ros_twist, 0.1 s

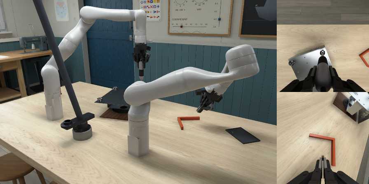R 446 -459 112, -1 53 -85, 69 61 38, 2. L 516 -8 294, 0 0 -100, 0 -100 0, 31. Camera -679 -907 599, 75 58 -31, 61 -79 -2

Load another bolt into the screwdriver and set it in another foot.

right_twist: {linear: {x: -0.007, y: 0.223, z: 0.044}, angular: {x: 0.53, y: 0.25, z: -0.35}}
right_gripper: {position: 0.001}
left_twist: {linear: {x: 0.007, y: 0.007, z: 0.000}, angular: {x: 0.00, y: 0.00, z: 0.00}}
left_gripper: {position: 0.021}
